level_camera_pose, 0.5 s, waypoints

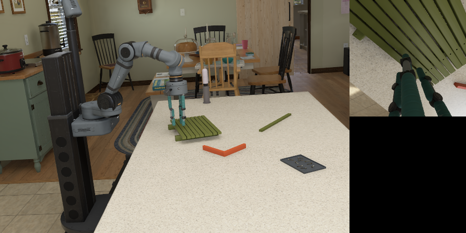R -25 562 1902, 0 100 -8, 98 2 18, 40. Base. Camera 631, -2 27 96, 100 8 0
R494640725500600492598502518040 B500500500

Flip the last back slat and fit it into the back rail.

R504627725510599492598489486006 B500501500
